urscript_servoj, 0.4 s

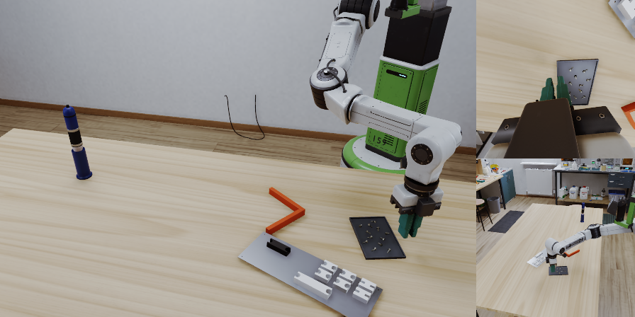R joints -20 68 -82 73 66 -91 32, 735 484 62, 0 1 -100, 86 -51 -1, 10. Torso joints 389. Base. Camera 1517 776 721, -56 -64 -53, -75 66 0
servoj([-0.3446, 1.1833, -1.4234, 1.2788, 1.1583, -1.5848, 0.5552])
rq_move(228)
set_torso([0.389])
set_base([0.000, 0.000, 0.0000])

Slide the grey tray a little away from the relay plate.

servoj([-0.3441, 1.1516, -1.4163, 1.2637, 1.1222, -1.5783, 0.6800])
set_base([0.000, 0.000, -0.0001])
